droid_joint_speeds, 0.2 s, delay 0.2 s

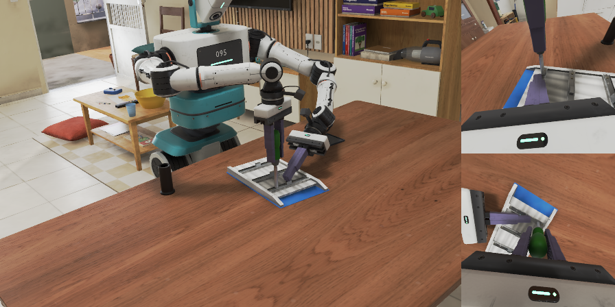R joints 95 25 -90 73 -87 93 -144, 556 -146 129, 1 0 -100, 21 -98 1, 35. L joints 68 23 -89 74 127 -27 117, 561 -102 48, 19 -87 -46, -98 -21 -1, 0. Torso joints 283. Base. Camera 1553 -1097 722, -73 57 -39, 64 77 -7

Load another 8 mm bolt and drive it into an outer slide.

[-0.01, -0.02, 0.00, -0.04, 0.00, -0.01, -0.02, 1.00, 0.00, 0.00, 0.00, 0.00, 0.00, 0.00, 0.00, 1.00, 0.000, 0.000, 0.000, 0.00]
